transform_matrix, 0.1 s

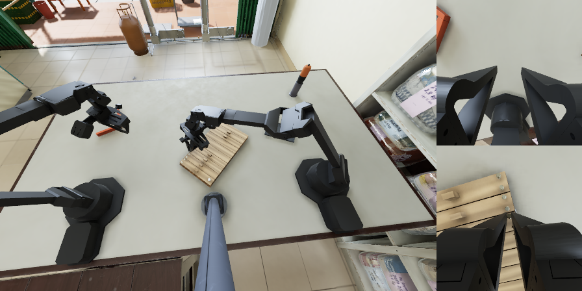R 245 84 46, -20 26 -95, 81 59 0, 6. L 302 342 149, 1 0 -100, -48 -87 -1, 34. Head -6 60. Camera -94 -7 652, 50 -5 -87, -10 -100 0
right matrix: -0.554 0.809 -0.195 0.245 0.766 0.588 0.262 0.084 0.327 -0.004 -0.945 0.046; gripper: 0.006
left matrix: 0.875 -0.485 0.010 0.302 -0.485 -0.875 0.003 0.342 0.007 -0.007 -1.000 0.149; gripper: 0.034
head: -0.099 1.047

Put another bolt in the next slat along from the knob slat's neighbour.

right matrix: -0.552 0.809 -0.201 0.245 0.768 0.588 0.255 0.083 0.325 -0.013 -0.946 0.042; gripper: 0.002
left matrix: 0.874 -0.485 0.010 0.302 -0.485 -0.874 0.003 0.342 0.007 -0.007 -1.000 0.149; gripper: 0.033
